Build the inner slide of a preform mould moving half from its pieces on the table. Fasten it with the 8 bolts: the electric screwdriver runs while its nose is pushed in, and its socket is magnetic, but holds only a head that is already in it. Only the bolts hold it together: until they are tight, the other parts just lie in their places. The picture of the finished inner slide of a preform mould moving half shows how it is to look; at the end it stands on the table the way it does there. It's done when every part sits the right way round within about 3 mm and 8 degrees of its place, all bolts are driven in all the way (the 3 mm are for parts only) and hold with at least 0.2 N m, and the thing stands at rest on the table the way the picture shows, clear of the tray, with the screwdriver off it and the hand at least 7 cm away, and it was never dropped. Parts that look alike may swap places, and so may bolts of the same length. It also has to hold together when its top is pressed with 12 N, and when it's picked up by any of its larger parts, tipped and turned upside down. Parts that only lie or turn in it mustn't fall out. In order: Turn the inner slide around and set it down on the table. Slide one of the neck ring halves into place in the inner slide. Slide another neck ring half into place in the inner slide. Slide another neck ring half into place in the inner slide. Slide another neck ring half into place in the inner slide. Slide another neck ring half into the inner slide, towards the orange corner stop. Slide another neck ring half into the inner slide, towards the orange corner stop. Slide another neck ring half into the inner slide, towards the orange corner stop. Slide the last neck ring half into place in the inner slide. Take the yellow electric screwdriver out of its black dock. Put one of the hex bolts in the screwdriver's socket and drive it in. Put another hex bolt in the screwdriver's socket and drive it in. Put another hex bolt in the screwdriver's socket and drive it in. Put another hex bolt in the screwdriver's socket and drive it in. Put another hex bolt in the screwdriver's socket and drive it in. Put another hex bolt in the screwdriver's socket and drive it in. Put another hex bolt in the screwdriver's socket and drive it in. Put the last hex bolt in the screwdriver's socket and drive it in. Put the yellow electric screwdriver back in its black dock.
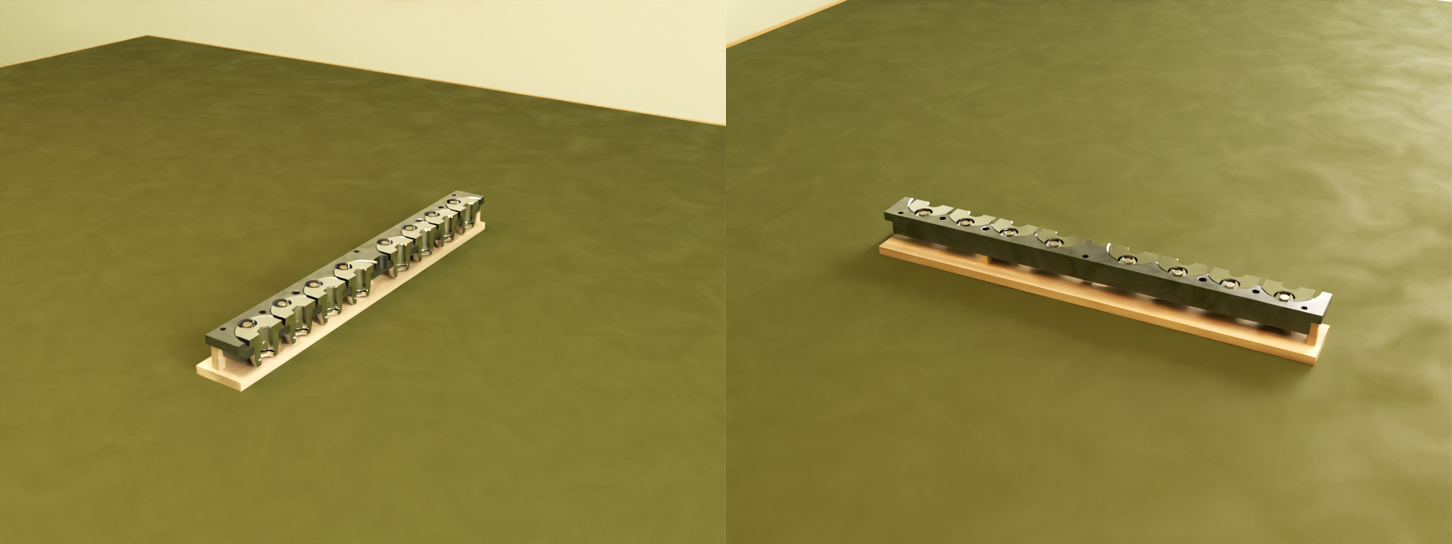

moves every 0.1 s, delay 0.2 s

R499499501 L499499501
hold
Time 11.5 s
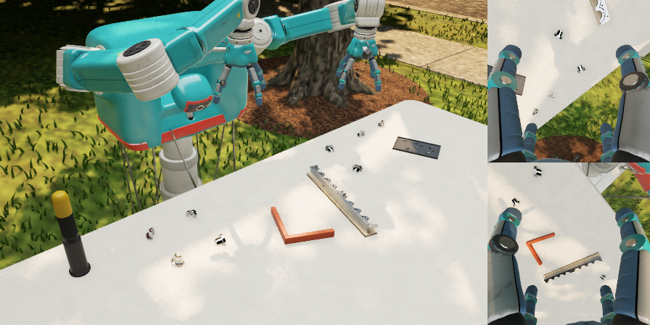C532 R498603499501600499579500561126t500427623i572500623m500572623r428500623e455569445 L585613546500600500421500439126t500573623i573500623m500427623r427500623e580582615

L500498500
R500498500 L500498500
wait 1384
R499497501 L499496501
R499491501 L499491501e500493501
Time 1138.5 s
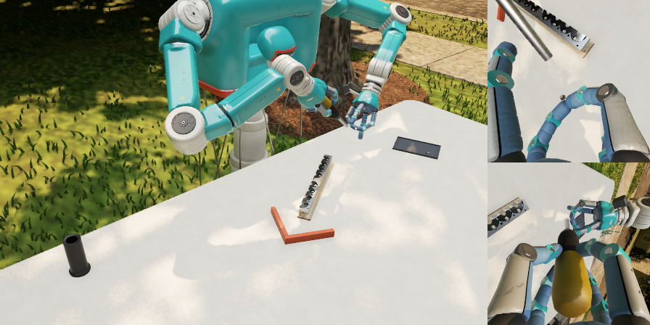C532 R560625528559564549578439484026t500481623i521500622m500521623r481500623e467618475 L591658554462575445417500556000t500505611i577500621m500494611r419500620e638593646

Ri468495479r533495478 L499498501
Ri468495479r533495478
Ri468495479r533495478
Ri468495479r533495477
Ri468495479r533495477
Ri468495479r533495478
Ri468495479r533495478
Ri468495479r533495478
Ri468495479r533495477
Ri468495479r533495477
Ri468495479r533495478
Ri468495479r533495478
Ri468495479r533495478
Ri468495479r533495478
Ri468495479r533495478
Ri468495479r533495478
Ri468495479r533495478
Ri468495479r533495478
Ri468495479r533495478
Ri468495479r533495478
Ri468495479r533495478
Ri468495479r533495478
R501498502500501499500i468495479r533495478
R503498505i468495479r533495478 L499498500
R504499508500501499500i468495479r533495478
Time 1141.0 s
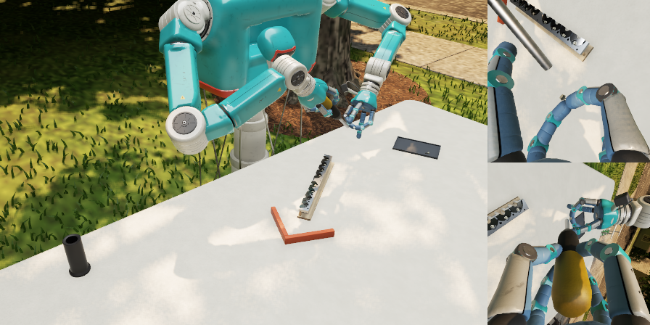C532 R560625528560564548578439484026t500481623i521500622m500521623r481500623e467618475 L591657554462575445417500556000t500505611i577500621m500494611r418500619e638594646

R505499508499501499500i468495479r533495478 L499498500
R505499507i468495479r533495478 L498497500
R503498504i468495479r533495478
R501499503i468495479r533495478
R501499502i468495479r533495478 L499498500
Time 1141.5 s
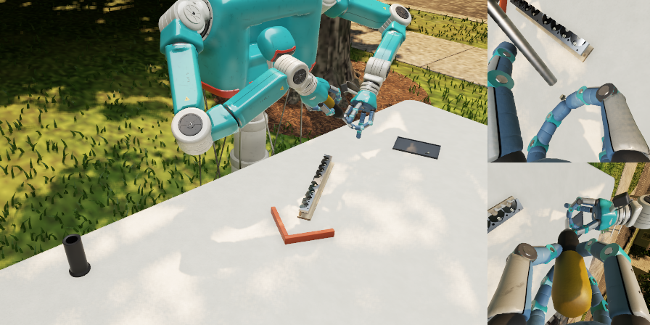C532 R563626531561564547577438484026t500481623i521500622m500521623r481500623e471619476 L590657554462575445417500556000t500505611i577500621m500494611r418500619e638594646

R502499502i468495479r533495478
Ri468495479r533495478 L499497499
R501498501i468495479r533495478
Ri468495479r533495478 L499497500
Ri468495479r533495478
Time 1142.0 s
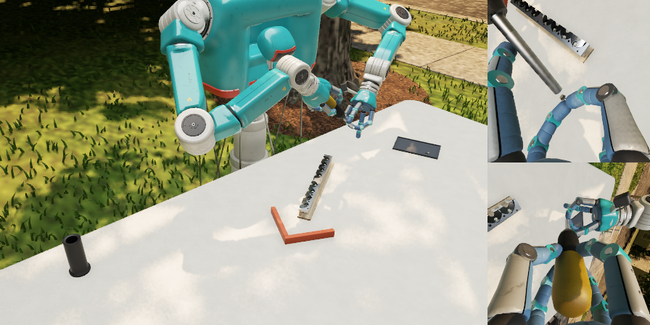C532 R564626532561564547577438484026t500481623i521500622m500521623r481500623e472620477 L590657554462575445417500556000t500505611i577500621m500494611r418500619e638594645

Ri468495479r533495478 L500498501
Ri468495479r533495478
Ri468495479r533495478
Ri468495479r533495478
Ri468495479r533495478
Ri468495479r533495478
R499498501i468495479r533495478
Ri468495479r533495478
Ri468495479r533495478
Ri468495479r533495478
Ri468495479r533495478
Ri468495479r533495478
Ri468495479r533495478
Ri468495479r533495478 L499498500t500492494i503500499m500513490r496500497
Ri468495479r533495478 L499497500t500487489m500519482
Ri468495479r533495478 L498496499t500486487i501500500m500521479r497500498
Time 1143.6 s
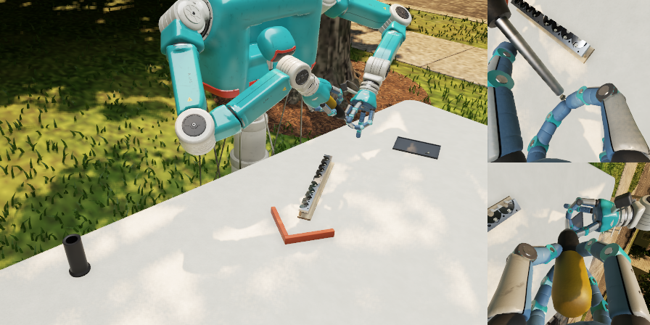C532 R564626532561564547577438484026t500481623i521500622m500521623r481500623e472620477 L590657554462575445417500556000t500505611i578500621m500494612r417500619e638594645

Ri468495479r533495478 Lt500485487i498500501m500522478
Ri468495479r533495478 L498497500r498500499
Ri468495479r533495478 L499497500
Ri468495479r533495478 L498497501t500486486i498500501m500522477
Ri468495479r533495478 L497498501i498500501
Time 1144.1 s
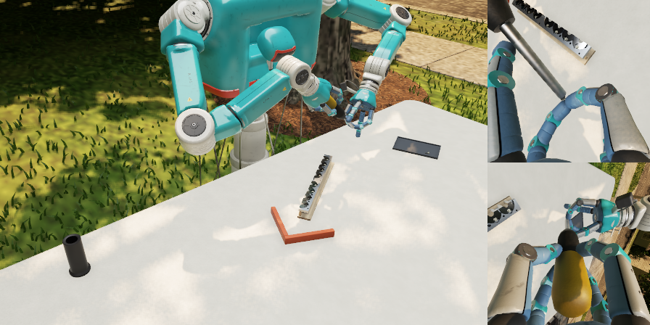C532 R564626532561564547577438484026t500481623i521500622m500521623r481500623e472620477 L589656553462575445417500556000t500504612i578500621m500494612r416500618e638594645

Ri468495479r533495478 L497498502
Ri468495479r533495478 L497498502
R499497500499499499500i468495479r533495478
R499497500497497497500i468495479r533495478 L499498500
R500498501496496496500i468495479r533495478
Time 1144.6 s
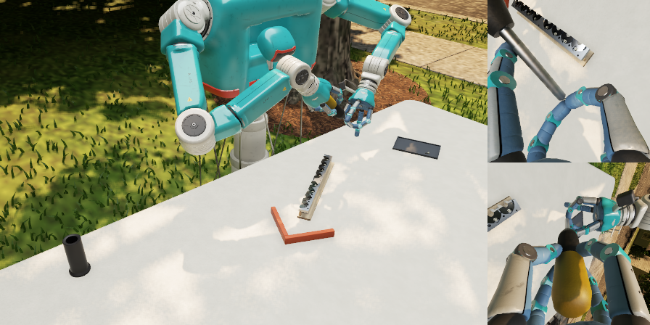C532 R564626532561564547577438485026t500481623i521500622m500521623r481500623e472619477 L588656554462575445417500556000t500504612i576500622m500494612r415500618e638594645

R500498501496496496500i468495479r533495478
R499498501496496496500i468495479r533495478
R499498501496495496500i468495479r533495478
R499498501496495497500i468495479r533495478
R500498501496495497500i468495479r533495478 L500498500
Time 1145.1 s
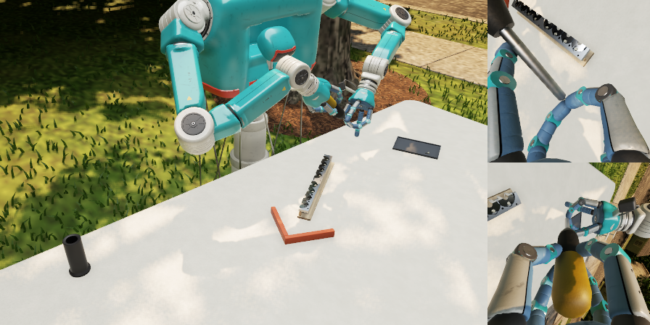C532 R564626532561563547573432496026t500481623i521500622m500521623r481500623e471618476 L588656554463575445417500556000t500504612i576500622m500494612r415500618e638594645

R500498501497497497500i468495479r533495478
Ri468495479r533495478
Ri468495479r533495478
Ri468495479r533495478 L499498500
Ri468495479r533495478
Ri468495479r533495478
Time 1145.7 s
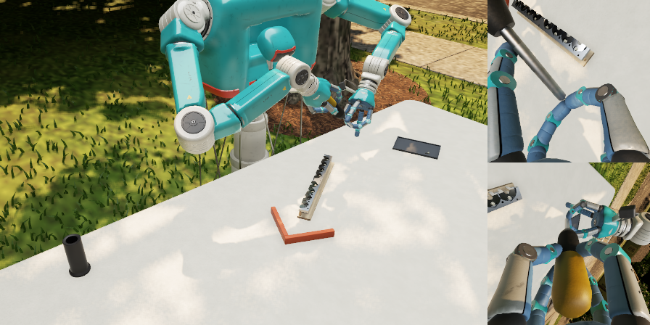C532 R564627532561563547571430502026t500481623i521500622m500521623r481500623e472617475 L588656554463575445417500556000t500504612i576500622m500494612r415500618e638594645

Ri468495479r533495478
Ri468495479r533495478
Ri468495479r533495478
Ri468495479r533495478 L499498500t500488489m500519482
Ri468495479r533495478 Lt500495496m500508494
Ri468495479r533495478 Lt500501500m500499500
Ri468495479r533495478 Lt500502500m500498500
Ri468495479r533495478 Lt500504500m500496500
R500497500i468495479r533495478 Lt500505500m500495500
Ri468495479r533495478 Lt500507500i509500495m500493500r495500496
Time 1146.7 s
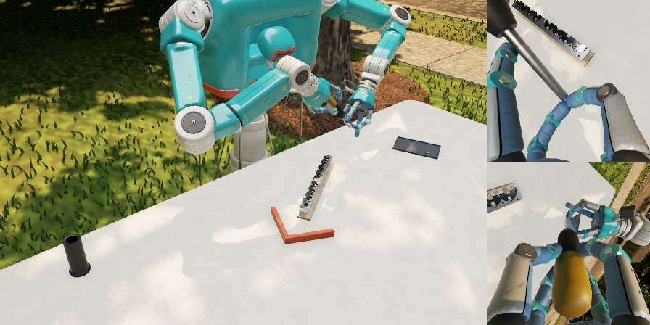C532 R564627533561563547571430502026t500481623i521500622m500521623r481500623e472618475 L588656553462575445417500556001t500506612i576500622m500492612r415500618e638595645

Ri468495479r533495478 Li512500493m500495499
Ri468495479r533495478 Lt500503499i516500490m500497499r491500493
Ri468495479r533495478 Li512500492r491500493
Ri468495479r533495478 Li510500492r492500494
Ri468495479r533495478 Li508500493r497500497
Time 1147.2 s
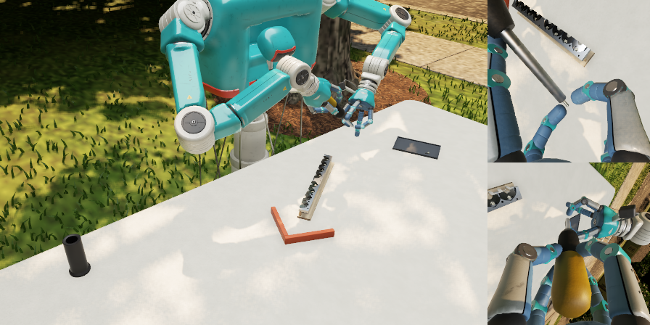C532 R564626532561563547571430502026t500481623i521500622m500521623r481500623e472617475 L588656554462575445417500556013t500513611i589500614m500486611r410500614e638595645

Ri468495479r533495478 Lr497500497
Ri468495479r533495478 Li506500495
Ri468495479r533495478 Li505500496
Ri468495479r533495478
Ri468495479r533495478 Li500500499r499500499
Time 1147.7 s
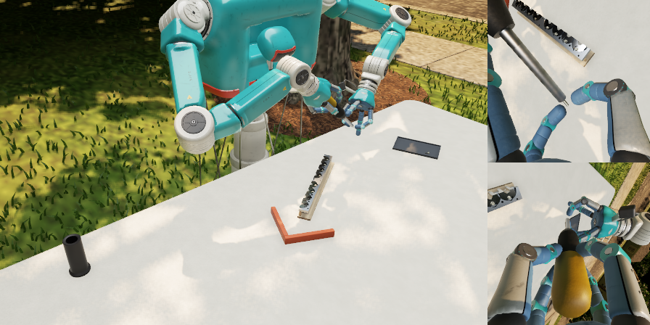C532 R564626532561563547571430502026t500481623i521500622m500521623r481500623e472617475 L588656554462575445417500556013t500513611i598500606m500486611r405500609e638595645

Ri468495479r533495478 Li498500502
Ri468495479r533495478
Ri468495479r533495478 Li498500502
Ri468495479r533495478
Ri468495479r533495478 Li499500501
Ri468495479r533495478
Ri468495479r533495478
Ri468495479r533495478
Ri468495479r533495478
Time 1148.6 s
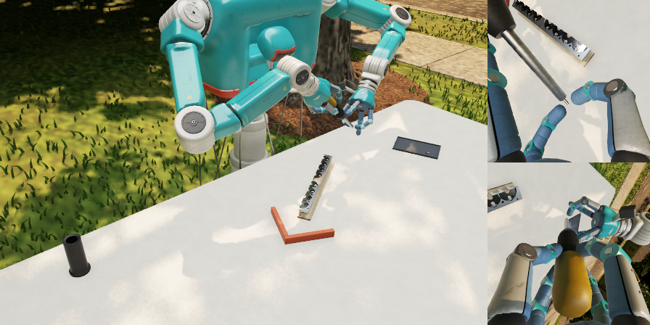C532 R564627532561563547571430502026t500481623i521500622m500521623r481500623e472617475 L588656554462575445417500556013t500513611i596500608m500486611r404500608e638595645

Ri468495479r533495478
Ri468495479r533495478
Ri468495479r533495478 Li499500500
Ri468495479r533495478 Li499500500
Ri468495479r533495478 Li498500501
Ri468495479r533495478 Li498500501
Ri468495479r533495478 Li499500500
Ri468495479r533495478 Li503500497
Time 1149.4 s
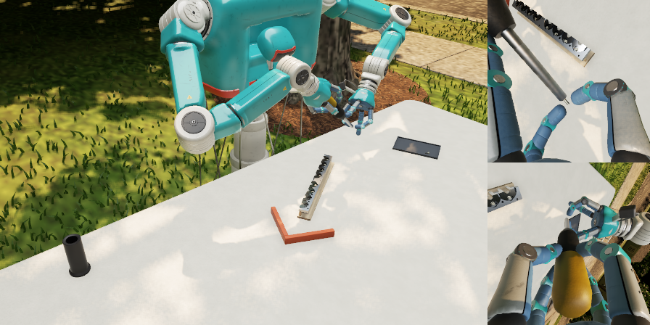C532 R564627532561563547571430502026t500481623i521500622m500521623r481500623e472617475 L588656554462575445417500556013t500513611i592500612m500486611r404500608e638595645

Ri468495479r533495478 Li504500495
Ri468495479r533495478 Li505500494
Ri468495479r533495478 Li506500494
Ri468495479r533495478 Li506500494
Ri468495479r533495478 Li506500493
Ri468495479r533495478 Li506500493
Ri468495479r533495478 Li505500493
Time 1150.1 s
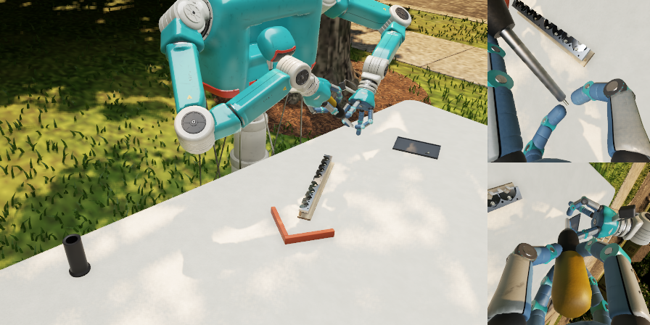C532 R564626532561563547571430502026t500481623i521500622m500521623r481500623e472617475 L588656554462575445417500556013t500513611i593500612m500486611r404500608e638595645

Ri468495479r533495478 Li505500493
Ri468495479r533495478 Li505500493
Ri468495479r533495478 Li506500492
Ri468495479r533495478 Li506500491
Ri468495479r533495478 Li507500490
Ri468495479r533495478 Li507500489
Ri468495479r533495478 Li508500489
Ri468495479r533495478 Li503500497
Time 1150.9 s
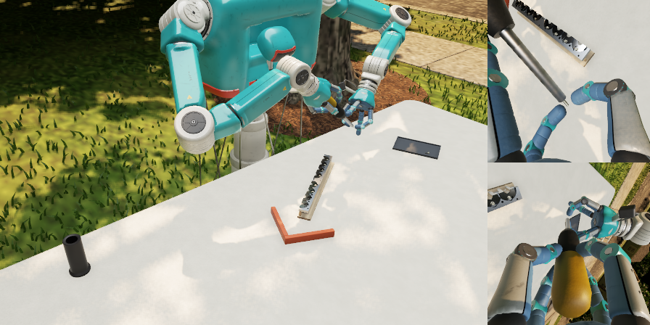C532 R564626532561563547571430502026t500481623i521500622m500521623r481500623e472617475 L588656554462575445417500556013t500513611i598500607m500486611r404500608e638595645

Ri468495479r533495478 Li497500503
Ri468495479r533495478 Li495500505
Ri468495479r533495478
Ri468495479r533495478
Ri468495479r533495478
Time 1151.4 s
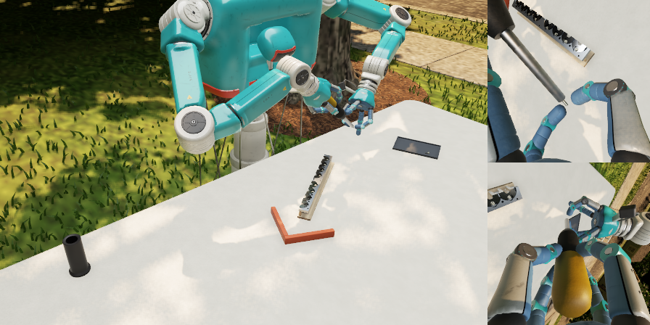C532 R564627532561563547571430502026t500481623i521500622m500521623r481500623e472617475 L588656553462575445417500556013t500513611i598500607m500486611r404500608e638595645

Ri468495479r533495478
Ri468495479r533495478
Ri468495479r533495478 Li499500501
Ri468495479r533495478
Ri468495479r533495478
Ri468495479r533495478
Ri468495479r533495478 Li499500501
Ri468495479r533495478
Ri468495479r533495478
Ri468495479r533495478 Li498500502
Ri468495479r533495478
Ri468495479r533495478
Ri468495479r533495478 Li499500501
Ri468495479r533495478 Li499500501
Ri468495479r533495478
Ri468495479r533495478 Li498500501
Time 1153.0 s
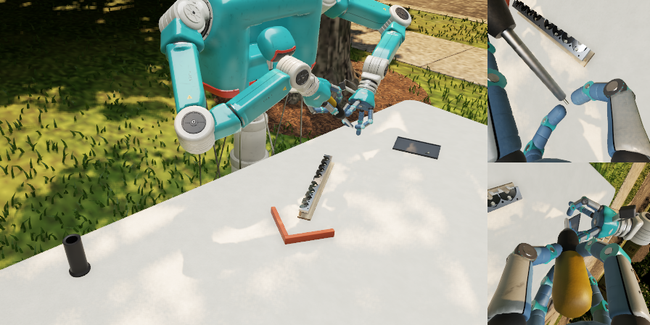C532 R564627532561563547571430502026t500481623i521500622m500521623r481500623e472617475 L588656554462575445417500556013t500513611i596500608m500486611r404500608e638595645

Ri468495479r533495478
Ri468495479r533495478 Li499500500
Ri468495479r533495478
Ri468495479r533495478 Li501500499
Ri468495479r533495478 Li502500499
Ri468495479r533495478 Li502500499
Ri468495479r533495478 L500498501
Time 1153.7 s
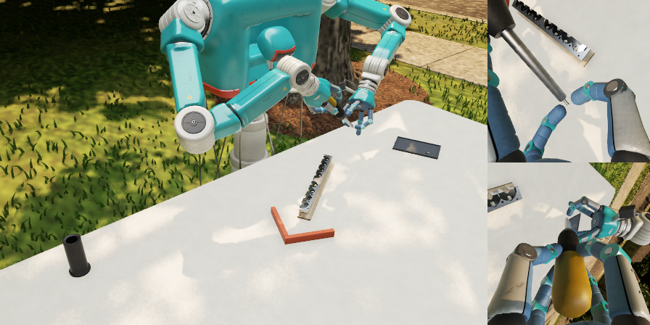C532 R564627532561563547571430502026t500481623i521500622m500521623r481500623e472617475 L588656554462575445417500556013t500513611i595500609m500486611r404500608e638595645

R495495500i468495479r533495478 L505497503i499500501
R491493499i468495479r533495478 L511495506i500500499
R489492497499499500500i468495479r533495478 L516493508i499500501
R490492495498499501500i468495479r533495478 L518491508
R491491492497498503500i468495479r533495478 L518491507e503479507
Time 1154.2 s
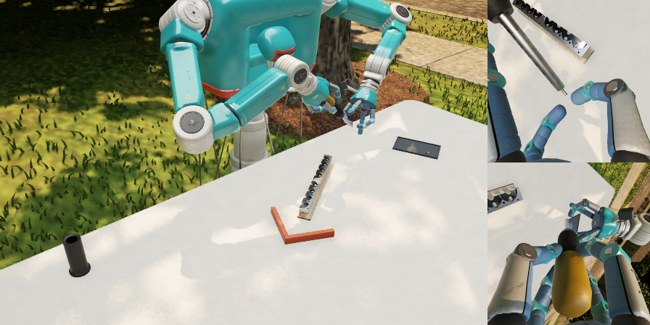C532 R562625532561563547571430502026t500481623i521500622m500521623r481500623e469616474 L592655555462575445417500556013t500513611i596500609m500486611r404500608e639590648

R492493488496497505500i468495479r533495478 L517492506501499501500
R495494483493496506500i468495479r533495478 L519495506505493503500
R497496478491496508500i468495479r533495478 L523497505509487506500t500501500
R497496473489494511500i468495479r533495478 L523499503512483508500
R496497467488493513500i468495479r533495478 L521502501514480509500
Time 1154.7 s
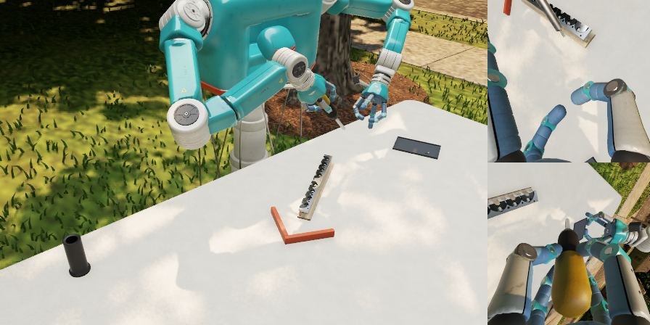C532 R558623525553573544576437512026t500481623i521500622m500520623r481500623e471607468 L602652559464576446414494550013t500513611i596500609m500486611r404500608e640582651

R497497466487492514500i468495479r533495478 L520504500515477509500
R497497467488492514500i468495479r533495478 L520505500516475509500
R497497469489492513500i468495479r533495478 L522506500516471510500
R496498471490492512500i468495479r533495478 L524507500517468510500t500501500m500499500
R497498474491492512500i468495479r533495478 L525506500517467509500e503498489
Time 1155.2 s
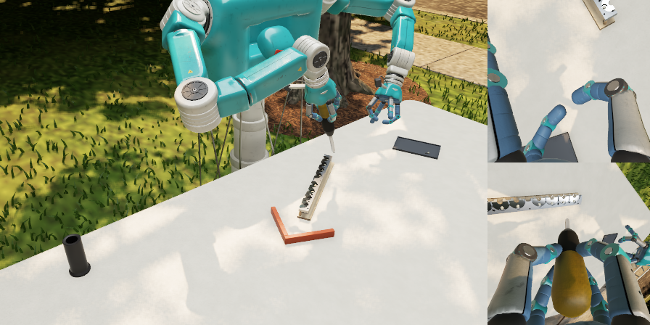C532 R556623507527591531586463535026t500481623i521500622m500520623r481500623e478592463 L614655559471584455405470506014t500514611i596500609m500486611r404500608e641581648

R498497477492493511500i468495479r533495478 L525505500517466509500
R498497480493495509500i468495479r533495478 L525506500516465508500
R498498484494496507500i468494479r533495478 L524506500515465506500t500501500m500499500
R498498486495496507500i468494479r533495478 L524505500514465505500
R499497487496496506500i468494479r533495478 L524505500514464504500
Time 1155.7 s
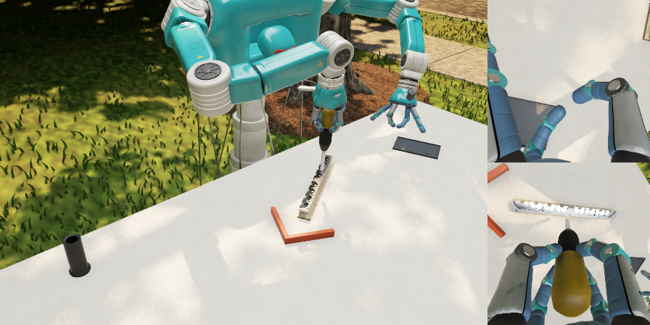C532 R554624493505598519586486550026t500481623i521500622m500521623r481500623e484584463 L628659559481592467429464440016t500515611i596500609m500485611r404500608e642582642

R499498488497496506500i468494479r533495478 L524506500513463503500
R498499489497497506500i468494479r533495478 L524506500511463502500
R498502490497497505500i468494479r533495478 L524506501510462501500
R499504491497497505500i468494479r533495478e506494501 L523506500510462501500t500501500m500499500
R499505495498498503500i468494479r533495478 L524506500509462499500
